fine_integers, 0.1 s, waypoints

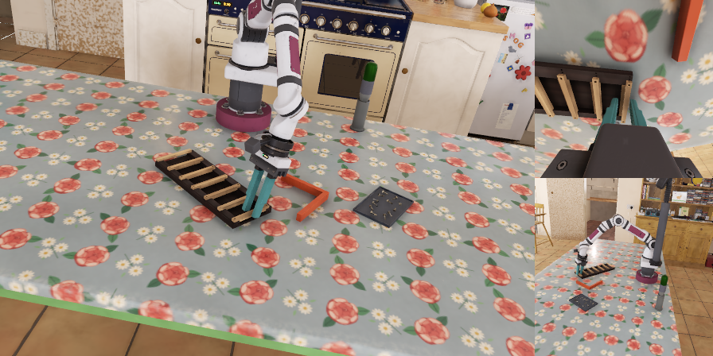R 506 109 26, 24 -19 -95, 63 78 0, 21. Camera 1395 191 644, -86 -6 -51, -13 98 12
50609,10947,2605,9505,26772,-1501,2096

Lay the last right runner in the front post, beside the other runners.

50681,10972,2511,9551,26879,-1429,2391
